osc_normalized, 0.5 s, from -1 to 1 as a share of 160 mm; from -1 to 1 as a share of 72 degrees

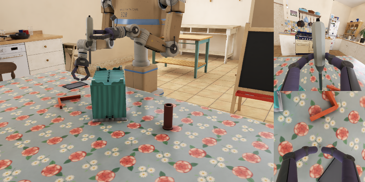R 433 -159 76, 31 10 -94, 54 -84 9, 8, tips 0 -12 130, 0 12 130. L 559 140 387, 96 -28 -4, -26 -94 20, 23, tips 0 21 145, 0 -19 146. Base. Camera 1267 1015 494, -72 -61 -33, -64 77 -1

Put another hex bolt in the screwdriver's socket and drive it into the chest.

[-0.006, -0.067, -0.366, -0.060, 0.217, -0.042, 0.87, 0.000, 0.000, 0.000, 0.000, 0.000, 0.000, 0.047, 0.083, -0.200, 0.128, -0.049, 0.039, 0.87, 0.000, 0.000, 0.000, 0.000, 0.000, 0.000, 0.000, 0.000, 0.000]
